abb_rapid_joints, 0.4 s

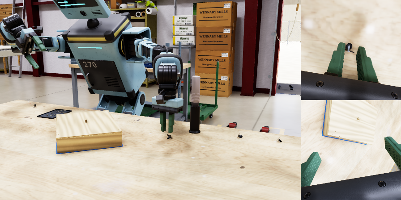R joints 122 12 -71 66 108 -71 68, 609 72 1059, 4 71 -70, 24 68 69, 110. L joints 108 55 -81 32 87 -84 -30, 553 657 804, 0 0 -100, -12 -99 0, 21. Torso joints 358. Base. Camera 1552 1111 1168, -86 -45 -22, -46 89 -1
T_ROB_R: MoveAbsJ [122.4,11.8,-70.5,66.0,108.1,-70.7,68.0], vmax, fine, tool0;
T_ROB_R: g_MoveTo 110.0;
T_ROB_L: MoveAbsJ [108.3,55.3,-80.6,32.3,86.9,-83.7,-29.8], vmax, fine, tool0;
T_ROB_L: g_MoveTo 21.1;
Set_torso [358.1];
Set_base [0.0,0.0,0.0];

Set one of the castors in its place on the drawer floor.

T_ROB_L: MoveAbsJ [107.9,55.5,-80.6,32.9,86.8,-83.4,-29.3], vmax, fine, tool0;
